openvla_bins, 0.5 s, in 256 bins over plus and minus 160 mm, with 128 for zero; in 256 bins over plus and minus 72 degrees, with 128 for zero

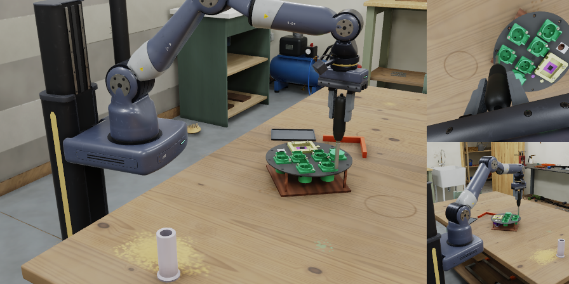R 319 -69 1303, 2 93 38, -79 -22 57, 31. Base. Camera 652, -2 -93 -38

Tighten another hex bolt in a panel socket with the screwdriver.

128 128 129 128 128 128 0 128 128 128
